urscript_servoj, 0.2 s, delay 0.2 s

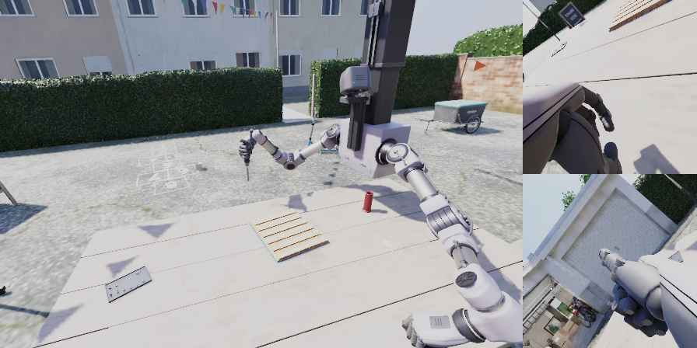R joints 41 33 98 108 -70 48, 571 -201 347, -28 96 1, 96 28 5, 0, tips 65 95 80, 21 35 65, 5 32 60, -11 30 59, -28 42 71. L joints 37 62 47 83 -97 -81, 424 689 48, 0 0 -100, -66 75 0, 5, tips 15 -32 109, 22 -60 109, 5 -44 74, -11 -40 66, -27 -38 59. Torso joints 292. Base. Camera 929 912 734, -31 -86 -41, -93 35 -5
servoj([0.7096, 0.5704, 1.7088, 1.8899, -1.2242, 0.8370]) # right
rq_move(255) # right
set_thumb([0.065, 0.095, 0.080]) # right
set_index([0.021, 0.035, 0.065]) # right
set_middle([0.005, 0.032, 0.060]) # right
set_ring([-0.011, 0.030, 0.059]) # right
set_little([-0.028, 0.042, 0.071]) # right
servoj([0.6505, 1.0803, 0.8135, 1.4475, -1.6864, -1.4179]) # left
rq_move(242) # left
set_thumb([0.015, -0.032, 0.109]) # left
set_index([0.022, -0.060, 0.109]) # left
set_middle([0.005, -0.044, 0.074]) # left
set_ring([-0.011, -0.040, 0.066]) # left
set_little([-0.027, -0.038, 0.059]) # left
set_torso([0.292])
set_base([0.000, 0.000, 0.0000])

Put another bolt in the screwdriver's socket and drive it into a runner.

servoj([0.7028, 0.5791, 1.7169, 1.8961, -1.2242, 0.8374]) # right
set_thumb([0.064, 0.096, 0.080]) # right
set_index([0.021, 0.037, 0.061]) # right
set_middle([0.005, 0.036, 0.056]) # right
set_ring([-0.011, 0.032, 0.056]) # right
set_little([-0.028, 0.042, 0.070]) # right
servoj([0.6081, 1.0953, 0.8450, 1.4838, -1.6733, -1.4025]) # left
set_index([0.021, -0.059, 0.109]) # left
set_ring([-0.011, -0.040, 0.065]) # left
set_base([0.062, 0.031, -0.1621])
